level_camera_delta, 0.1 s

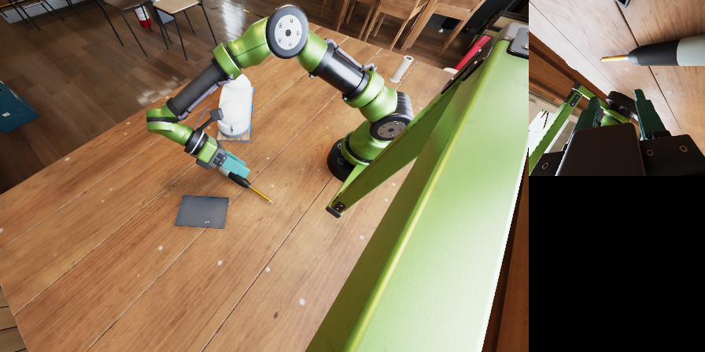R -63 429 255, 77 61 -19, -30 60 75, 50. Camera 527, 0 88 47, 100 0 0

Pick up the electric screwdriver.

R489507508517523487500
